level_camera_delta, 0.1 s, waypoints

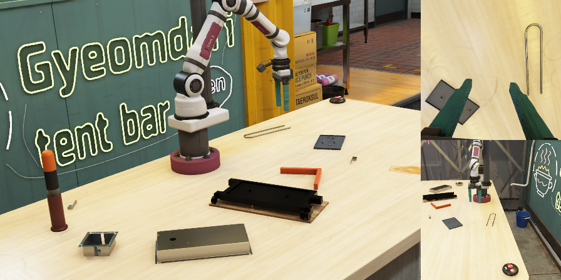R 224 612 2219, 0 100 -1, -28 1 96, 62. Camera 748, -2 31 95, 100 7 0

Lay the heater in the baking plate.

R460526566502483500500
